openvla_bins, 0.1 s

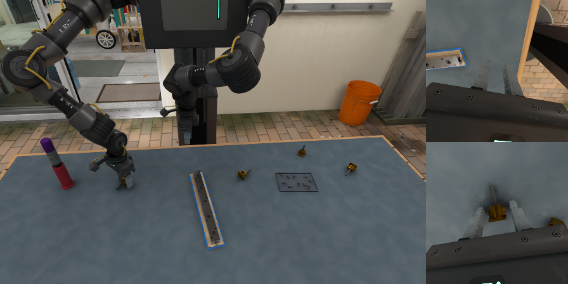R -340 151 1003, -1 77 64, -80 -40 46, 46. L -102 -14 1064, -1 77 64, 10 -63 77, 26. Camera 777, 1 -77 -64

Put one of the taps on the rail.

128 128 128 127 128 128 14 128 128 128 128 128 128 60
